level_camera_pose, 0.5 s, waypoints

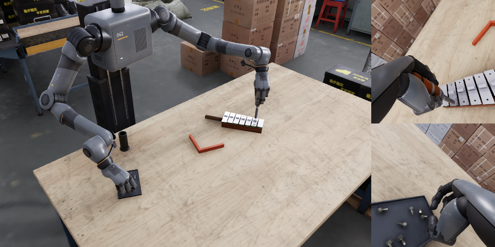R -245 968 860, 11 99 -4, 80 -11 -59, 3, tips 17 33 108, 25 60 109, 6 44 75, -13 40 67. L 357 831 1335, 0 100 3, -6 -3 100, 21, tips 17 -29 123, 25 -66 124, 6 -67 124, -14 -43 56. Base. Camera 991, 0 59 81, 100 1 0
R439742465511599496580489441003t500500500i500500500m500500500r500500500 L589708584500600503494497600021t500500500i500500500m500500500r500500500 B500500500

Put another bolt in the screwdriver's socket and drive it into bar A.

L589708584500600503494497600006t503470488i500512496m499516493r500500501
